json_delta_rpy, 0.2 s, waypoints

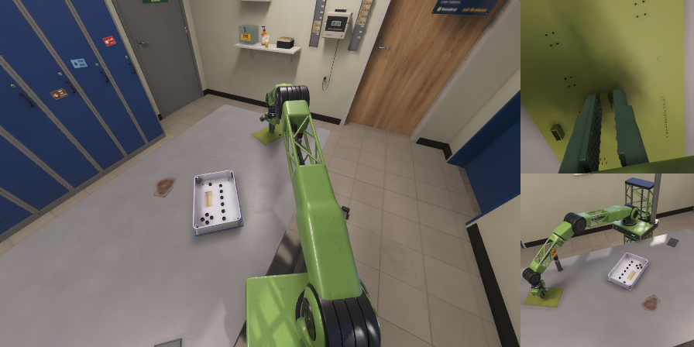R 1143 27 8, 0 0 -100, 83 56 0, 15. Base. Head -4 46. Camera 20 189 745, 69 -5 -72, -7 -100 0

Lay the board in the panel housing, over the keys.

{"arm": {"position": {"x": 0.0, "y": 0.0, "z": -1.8}, "rotation": {"roll": 0.0, "pitch": -0.2, "yaw": 0.1}}, "base": {"forward": 0.3, "left": -0.1, "turn_left": 0.0}}
